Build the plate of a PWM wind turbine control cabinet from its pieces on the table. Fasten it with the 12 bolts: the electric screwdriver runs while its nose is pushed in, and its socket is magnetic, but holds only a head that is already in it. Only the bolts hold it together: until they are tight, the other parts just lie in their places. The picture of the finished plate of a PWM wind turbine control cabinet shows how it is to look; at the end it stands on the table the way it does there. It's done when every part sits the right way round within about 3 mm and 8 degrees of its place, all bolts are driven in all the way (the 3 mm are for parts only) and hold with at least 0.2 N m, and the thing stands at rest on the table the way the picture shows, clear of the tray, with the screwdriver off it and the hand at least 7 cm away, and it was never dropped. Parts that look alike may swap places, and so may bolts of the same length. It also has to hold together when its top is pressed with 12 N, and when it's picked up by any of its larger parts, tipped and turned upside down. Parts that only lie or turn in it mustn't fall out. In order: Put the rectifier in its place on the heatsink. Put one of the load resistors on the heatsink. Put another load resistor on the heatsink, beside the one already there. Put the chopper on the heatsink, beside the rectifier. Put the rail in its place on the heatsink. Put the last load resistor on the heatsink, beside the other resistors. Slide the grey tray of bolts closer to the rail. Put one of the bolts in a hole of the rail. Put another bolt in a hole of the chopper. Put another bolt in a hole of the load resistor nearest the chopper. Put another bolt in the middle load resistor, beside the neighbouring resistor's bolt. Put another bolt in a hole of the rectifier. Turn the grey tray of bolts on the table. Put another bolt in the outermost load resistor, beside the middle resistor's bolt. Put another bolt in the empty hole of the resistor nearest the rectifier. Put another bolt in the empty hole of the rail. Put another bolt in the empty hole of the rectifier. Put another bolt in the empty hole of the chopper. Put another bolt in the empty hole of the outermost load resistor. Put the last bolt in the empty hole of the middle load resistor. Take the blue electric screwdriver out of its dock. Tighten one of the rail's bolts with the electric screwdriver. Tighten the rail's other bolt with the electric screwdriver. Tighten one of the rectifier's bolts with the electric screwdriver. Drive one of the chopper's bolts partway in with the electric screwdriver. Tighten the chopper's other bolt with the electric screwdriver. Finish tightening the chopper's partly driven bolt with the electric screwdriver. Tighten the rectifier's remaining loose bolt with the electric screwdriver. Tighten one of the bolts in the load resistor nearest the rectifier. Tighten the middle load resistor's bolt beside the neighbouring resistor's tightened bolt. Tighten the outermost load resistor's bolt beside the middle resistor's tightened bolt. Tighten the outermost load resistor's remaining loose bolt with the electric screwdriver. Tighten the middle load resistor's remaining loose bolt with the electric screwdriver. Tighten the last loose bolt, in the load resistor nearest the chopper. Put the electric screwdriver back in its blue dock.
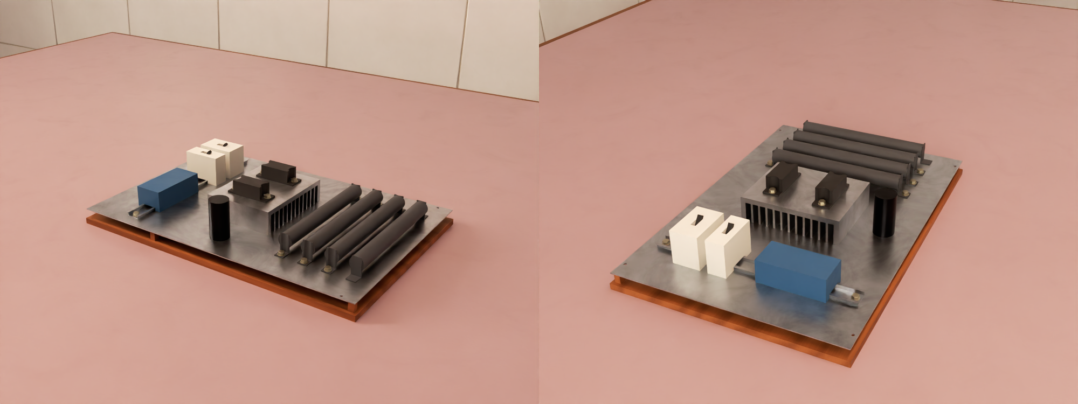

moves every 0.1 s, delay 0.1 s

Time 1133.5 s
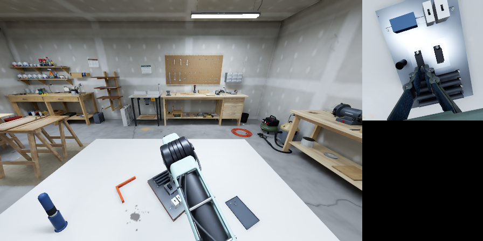C521 R484659401506600496423502437013e497554326

R499497500
R499493500
R500490500500499500500
R502487500500498500500
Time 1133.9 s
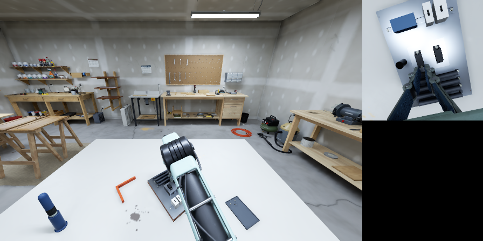C521 R484657401506600496423502437013e497553325

R509487498500496501503
R518489494500494501503
R528491490500491501496
R536493486500487501500
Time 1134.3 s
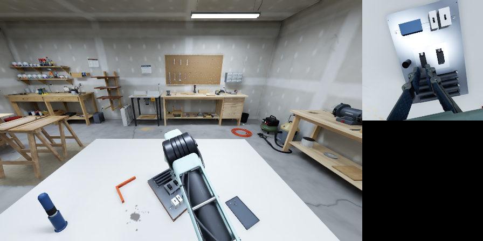C521 R488652400506600496427501432017e499548324

R543496484500484501500
R546499482500484501500
R547500482500484501500
R546499482499483502500
